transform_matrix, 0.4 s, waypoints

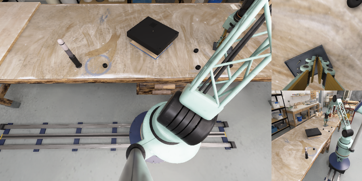R 360 -739 29, 3 -23 -97, 99 12 0, 6. Base. Head -26 65. Camera 35 184 653, 38 -19 -91, -44 -90 0
matrix: -0.115 0.993 0.027 0.360 0.967 0.118 -0.227 -0.739 -0.228 0.000 -0.974 0.029; gripper: 0.006
base: 0.000 0.000 0.000
head: -0.454 1.135

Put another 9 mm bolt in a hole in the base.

matrix: -0.115 0.993 0.026 0.360 0.967 0.118 -0.226 -0.739 -0.228 -0.001 -0.974 0.035; gripper: 0.004
